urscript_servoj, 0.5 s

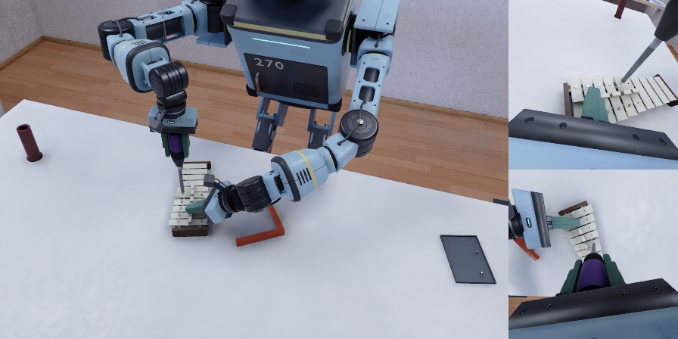R joints 123 33 -87 93 -89 93 -136, 553 -157 190, 5 1 -100, 26 -96 1, 37. L joints 99 8 -85 54 127 -45 108, 613 -102 56, 1 -84 -54, -100 -1 0, 0. Torso joints 375. Base. Camera 1372 341 965, -70 -25 -67, -33 94 0
servoj([2.1482, 0.5751, -1.5120, 1.6161, -1.5469, 1.6285, -2.3676]) # right
rq_move(169) # right
servoj([1.7287, 0.1447, -1.4921, 0.9378, 2.2198, -0.7922, 1.8933]) # left
rq_move(255) # left
set_torso([0.375])
set_base([0.000, 0.000, 0.0000])

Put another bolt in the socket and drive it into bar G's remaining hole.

servoj([2.1454, 0.5738, -1.5127, 1.6149, -1.5503, 1.6257, -2.3676]) # right
rq_move(252) # right
servoj([1.7256, 0.1409, -1.4982, 0.9294, 2.2153, -0.7940, 1.8929]) # left
